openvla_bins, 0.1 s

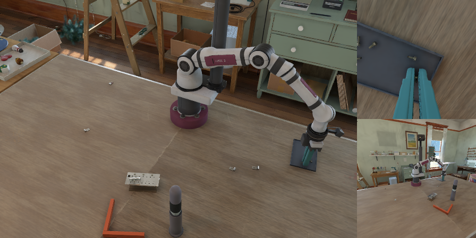R 489 163 1228, 1 75 67, -7 66 -74, 6. Camera 1718, -1 -75 -67

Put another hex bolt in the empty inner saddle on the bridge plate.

128 124 124 128 128 128 0
